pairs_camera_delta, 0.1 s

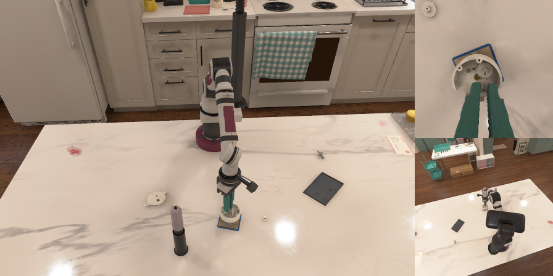R 72 237 1079, 2 77 64, -64 50 -59, 9. Camera 964, -2 -77 -64

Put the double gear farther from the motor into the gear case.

position x=+0 y=+1 z=+1 rotation rx=+0.0 ry=-0.2 rz=-0.2 grip=-9
